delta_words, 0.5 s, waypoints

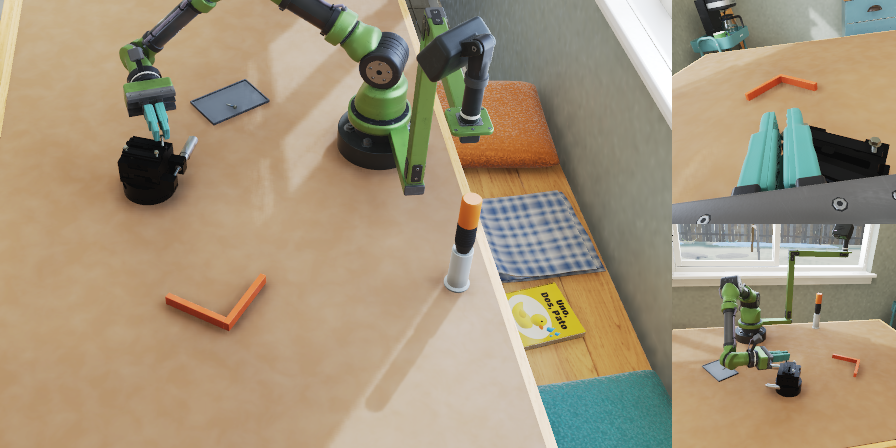R -286 1219 1475, 33 13 -94, -94 -2 -34, 8. Camera 1354, 3 70 71, 100 -4 0

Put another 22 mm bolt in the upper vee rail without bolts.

R down 4 close 8
